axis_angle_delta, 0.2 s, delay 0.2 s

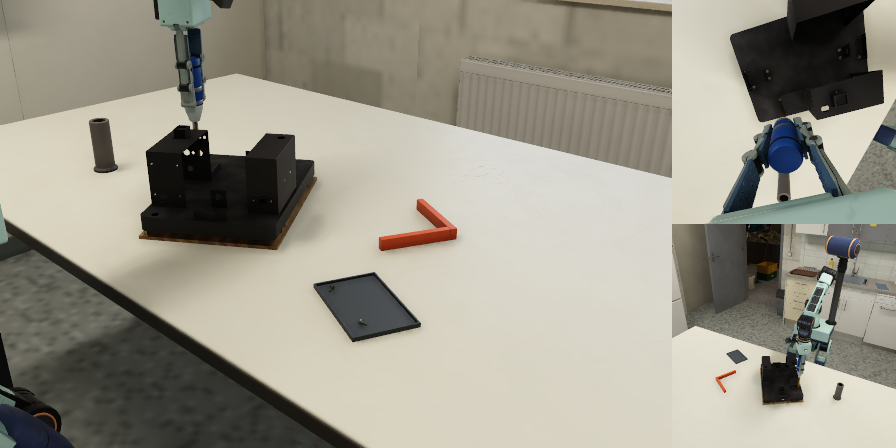R 546 111 186, 0 0 -100, -84 -54 0, 36. Base. Camera -203 -953 514, 66 62 -42, 69 -73 0

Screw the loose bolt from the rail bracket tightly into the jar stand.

position: 0.0 0.0 0.4; rotation: -0.90 0.43 -0.06 0.1; gripper: 0.1
base: 0.0 0.0 0.0
